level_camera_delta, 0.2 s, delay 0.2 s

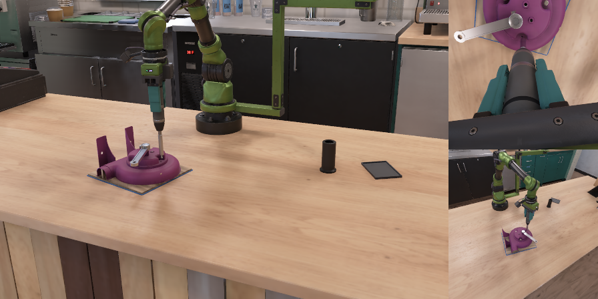R -192 400 1407, 0 100 0, 19 0 98, 33. Camera 614, -1 36 93, 100 2 0

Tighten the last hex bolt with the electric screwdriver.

R497503499500500500467
